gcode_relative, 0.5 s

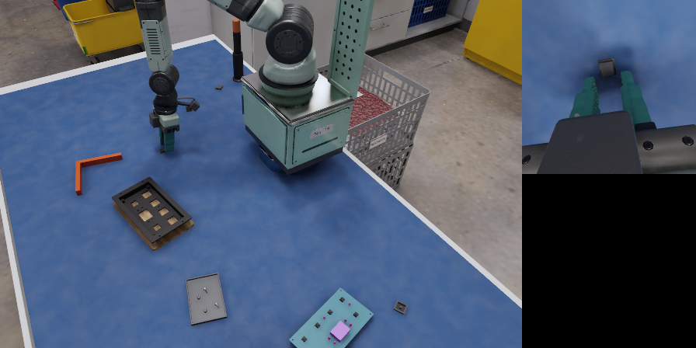R 321 -217 783, 13 0 -99, -1 -100 0, 28. Camera 574 795 1602, -37 -62 -69, -86 51 0

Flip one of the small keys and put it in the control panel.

G91 G1 X-0.1 Y-0.1 Z-7.5 A0.0 B0.0 C0.0 S11.4
